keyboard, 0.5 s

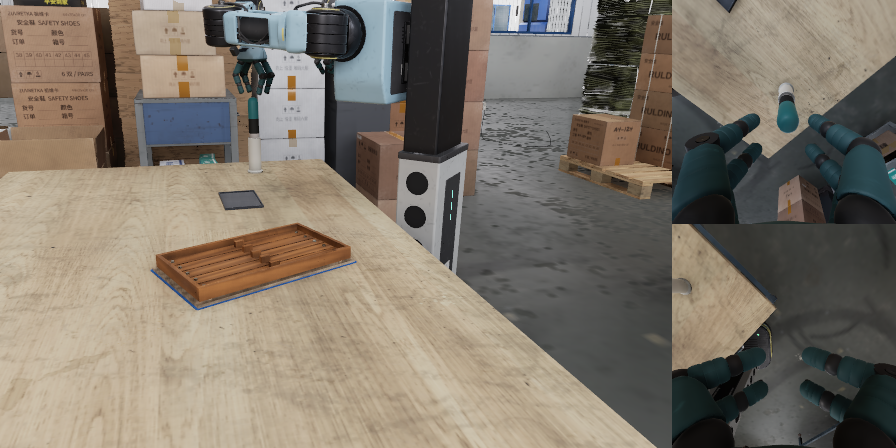R -14 133 1923, 0 100 0, 50 0 87, 30, tips 19 -23 109, 19 23 109, -19 23 109, -19 -23 109. L -242 157 1700, 2 100 2, -86 1 50, 49, tips 19 33 131, 19 -33 131, -19 -33 131, -19 32 131. Base. Camera 411, 1 32 95, 100 -2 0

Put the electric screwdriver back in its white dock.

L> r8
